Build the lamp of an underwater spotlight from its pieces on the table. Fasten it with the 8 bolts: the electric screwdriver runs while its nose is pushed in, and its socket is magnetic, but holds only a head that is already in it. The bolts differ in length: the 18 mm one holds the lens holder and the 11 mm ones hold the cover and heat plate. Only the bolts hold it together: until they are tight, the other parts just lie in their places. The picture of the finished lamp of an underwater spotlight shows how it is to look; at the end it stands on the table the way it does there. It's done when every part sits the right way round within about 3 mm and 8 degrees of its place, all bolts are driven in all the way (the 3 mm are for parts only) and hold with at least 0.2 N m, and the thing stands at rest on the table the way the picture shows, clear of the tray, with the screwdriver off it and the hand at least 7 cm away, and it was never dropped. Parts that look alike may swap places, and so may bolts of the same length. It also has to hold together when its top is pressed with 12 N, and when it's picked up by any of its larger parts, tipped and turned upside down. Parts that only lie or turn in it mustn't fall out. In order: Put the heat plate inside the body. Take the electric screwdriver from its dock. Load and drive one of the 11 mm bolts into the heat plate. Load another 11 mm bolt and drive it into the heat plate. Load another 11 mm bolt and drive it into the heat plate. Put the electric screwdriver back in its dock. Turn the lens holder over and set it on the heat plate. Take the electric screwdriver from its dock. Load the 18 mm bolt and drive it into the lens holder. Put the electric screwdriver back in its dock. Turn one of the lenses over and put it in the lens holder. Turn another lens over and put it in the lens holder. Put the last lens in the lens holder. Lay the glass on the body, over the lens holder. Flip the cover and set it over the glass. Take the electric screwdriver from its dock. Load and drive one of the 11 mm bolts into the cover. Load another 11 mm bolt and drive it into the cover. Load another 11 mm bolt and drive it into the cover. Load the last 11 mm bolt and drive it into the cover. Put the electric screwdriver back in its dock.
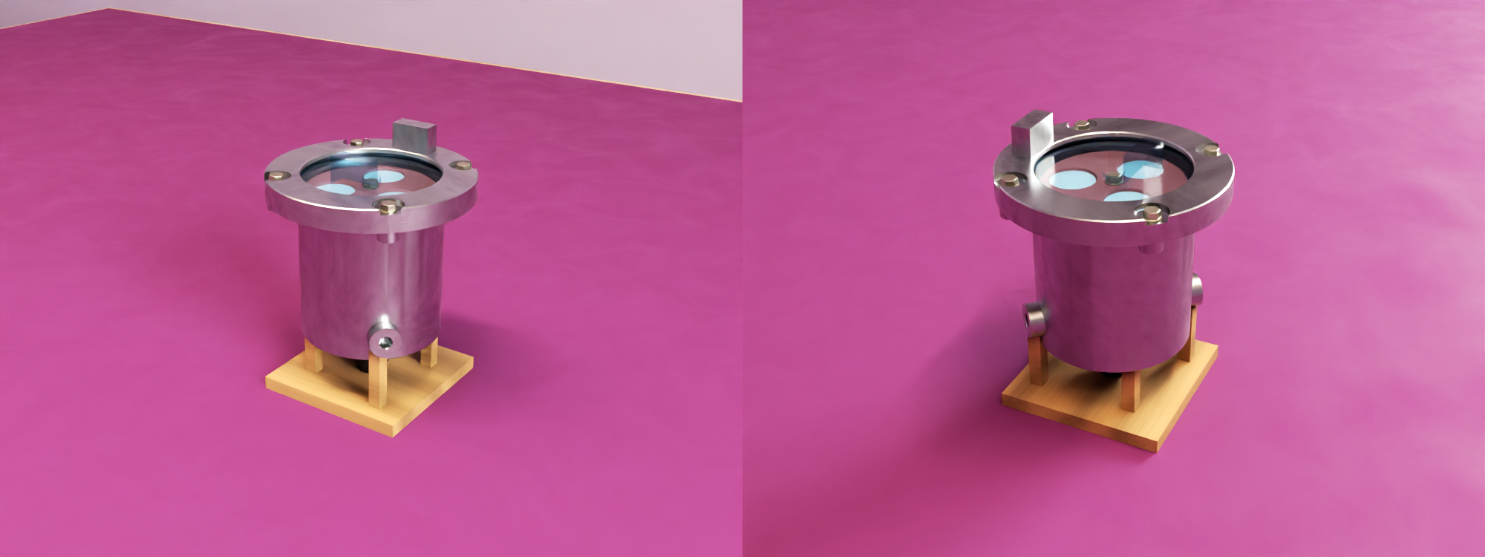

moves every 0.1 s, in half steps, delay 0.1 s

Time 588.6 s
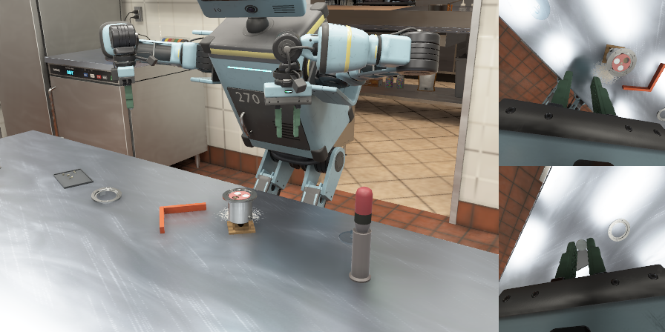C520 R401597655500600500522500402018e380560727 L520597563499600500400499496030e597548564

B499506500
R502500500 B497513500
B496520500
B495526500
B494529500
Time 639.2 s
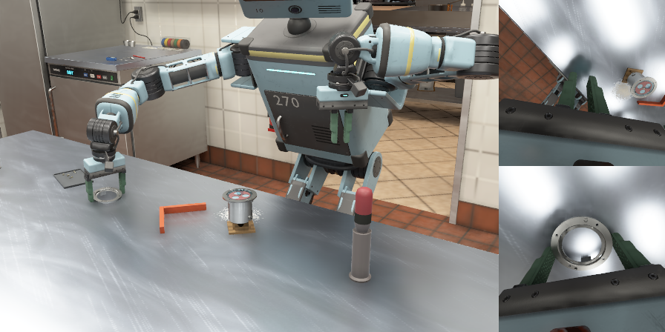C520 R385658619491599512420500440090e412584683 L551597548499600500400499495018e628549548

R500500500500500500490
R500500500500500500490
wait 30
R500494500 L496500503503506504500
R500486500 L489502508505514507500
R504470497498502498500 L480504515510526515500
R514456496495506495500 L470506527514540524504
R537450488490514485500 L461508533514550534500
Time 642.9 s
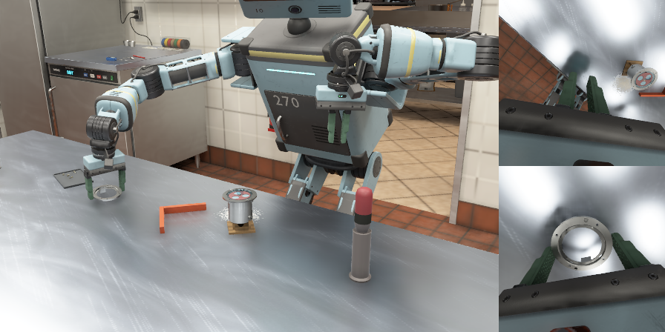C520 R385655619491599511420500440090e412582684 L548597550493600504400493506018e629550548

R562450480484522476500 L457510535514554538500e517520503
R583454477479530469500 L455508535511556543500
R597458473476536461500 L453508538507556547505
R603460472477536457500 L456510539504554550500
R603454472479536455500e497504535 L457508537500550551497
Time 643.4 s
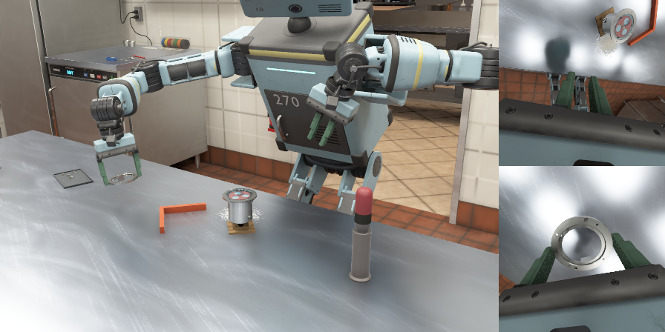C520 R403642613515599494409512459090e411580692 L536599559465590525425457550023e632557549

R606454469480536451500 L457506537496548553500
R608454469484536448500 L455504537495546556500
R606450469486534448500 L455504537491542558500e502522500
R605448471487532445500e504512524 L459504537489540560500
R601448474491528443500 L461502535488536563500
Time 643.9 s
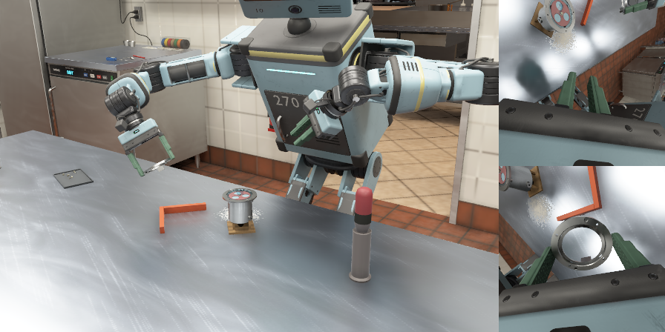C520 R432629605550580468413548485090e410583700 L524601570440567544482435574020e634564549

R599448472493526442500 L459502533484532563500
R599454472495524442500 L459504533482526564505
R599450474495522442500 L459502533482522564500
R600450476497518440500 L461502533480520564496
R600448476496514438500 L461502533478516566497
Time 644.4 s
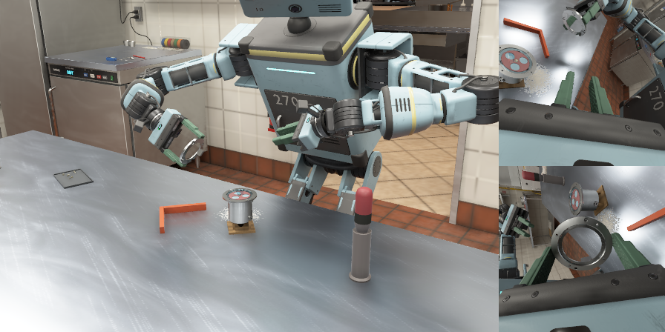C520 R459616598574544449448585499090e412589703 L513602579424533555538455580025e631575548

R593450475497510442500 L460500531479510562500
R587456476498508450500 L462498530480504556500e472596515
R573468476500504462500e515540469 L466498530486502541500e470588517
R555480477500502476500 L468500527492500524500
R535490480 L475500520496500511500e473538506
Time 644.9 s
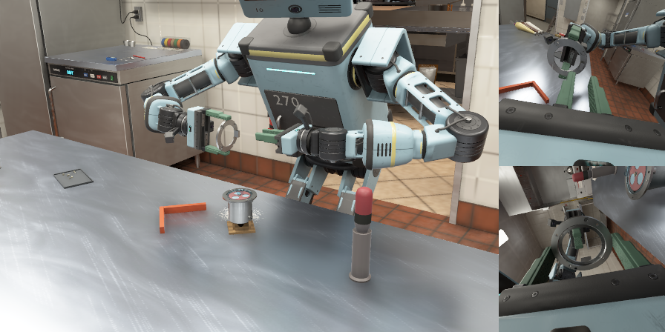C520 R483603591581505441495600500090e416602697 L502602587419503559559496581022e624598550

R520498487499500496500 L484502513
R509498493 L493500505
hold
hold
hold
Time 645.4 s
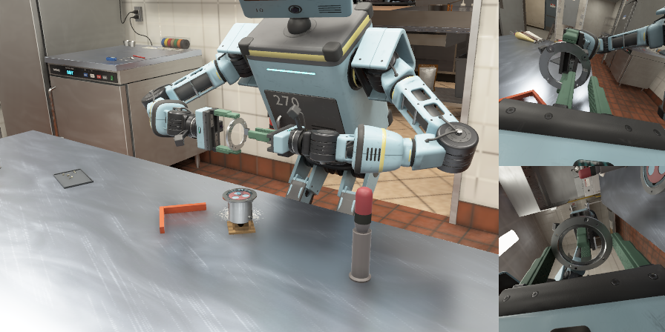C520 R489602588581500441500600500090e418604693 L498602590419500559559500581022e619603550

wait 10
L498500502
L497502505e497512505
L495502509
L494504513
L490502514498498502500e490514504
L488502512
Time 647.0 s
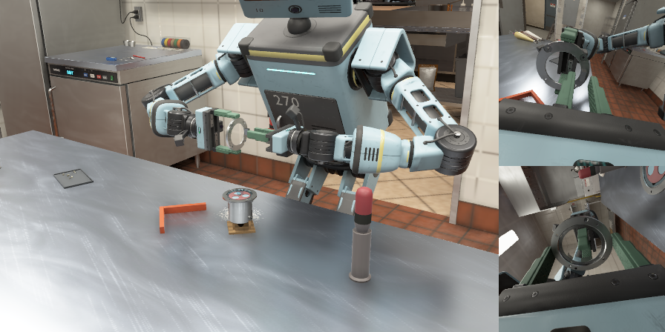C520 R489602588581500441500600500090e418604693 L497602592419500559559500581022e618605551

L489502510
L489500508
L491500507
L493500505
hold
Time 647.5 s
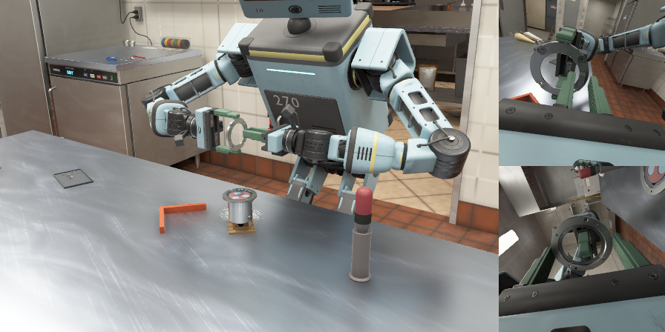C520 R489602588581500441500600500090e418604693 L494602595419499559559501581022e615607551

hold
hold
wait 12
L500500500500500500489
hold
hold
